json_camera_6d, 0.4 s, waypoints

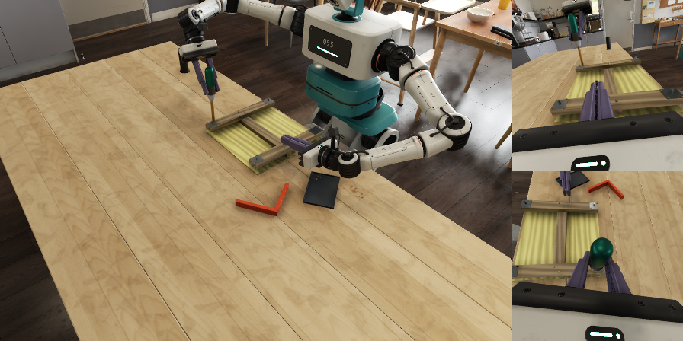R -159 -288 1350, 30 95 8, -88 31 -36, 32. L 100 -104 1270, -65 -34 68, 75 -43 50, 2. Base. Camera 839, -1 -76 -65
{"right": {"position": [-0.159, -0.288, 1.350], "rotation": [0.365, -0.038, -0.930, -0.882, 0.307, -0.359], "gripper": 0.032}, "left": {"position": [0.100, -0.104, 1.270], "rotation": [-0.120, -0.836, -0.535, 0.751, -0.429, 0.502], "gripper": 0.002}, "base": [0.000, 0.000, 0.000]}

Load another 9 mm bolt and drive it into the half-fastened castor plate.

{"right": {"position": [-0.159, -0.286, 1.351], "rotation": [0.377, -0.026, -0.926, -0.873, 0.323, -0.365], "gripper": 0.000}, "left": {"position": [0.099, -0.103, 1.270], "rotation": [-0.121, -0.836, -0.535, 0.751, -0.429, 0.501], "gripper": 0.000}, "base": [0.000, 0.000, 0.000]}
